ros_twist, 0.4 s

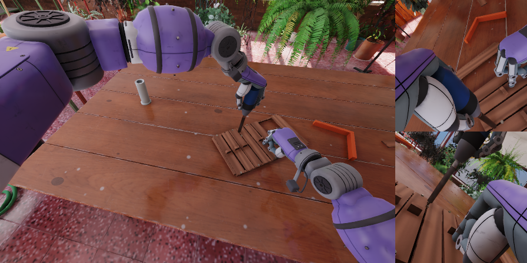R 550 -147 27, 48 27 -84, 73 42 54, 0, tips 21 44 81, 17 47 124, 7 44 75, -10 40 66. L 592 -51 147, -1 -2 -100, -50 86 -1, 25, tips 14 -26 124, 21 -69 125, 4 -64 123, -12 -64 122. Base. Head 13 50. Camera 181 17 476, 63 14 -77, 22 -97 0

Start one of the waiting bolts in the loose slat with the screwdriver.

right_twist: {linear: {x: 0.000, y: 0.000, z: 0.000}, angular: {x: 0.00, y: 0.00, z: 0.00}}
right_gripper: {position: 0.000}
right_thumb: {thumb_x: 0.000, thumb_y: 0.000, thumb_z: 0.000}
right_index: {index_x: 0.000, index_y: 0.000, index_z: 0.000}
right_middle: {middle_x: 0.000, middle_y: 0.000, middle_z: 0.000}
right_ring: {ring_x: 0.000, ring_y: 0.000, ring_z: 0.000}
left_twist: {linear: {x: 0.001, y: 0.000, z: -0.024}, angular: {x: 0.00, y: 0.00, z: 0.00}}
left_gripper: {position: 0.010}
left_thumb: {thumb_x: 0.000, thumb_y: 0.000, thumb_z: 0.000}
left_index: {index_x: 0.000, index_y: 0.000, index_z: 0.000}
left_middle: {middle_x: 0.000, middle_y: 0.000, middle_z: 0.000}
left_ring: {ring_x: 0.000, ring_y: 0.000, ring_z: 0.000}
cmd_vel: {linear: {x: 0.000, y: 0.000}, angular: {z: 0.000}}
head: {pan: 0.00, tilt: 0.00}
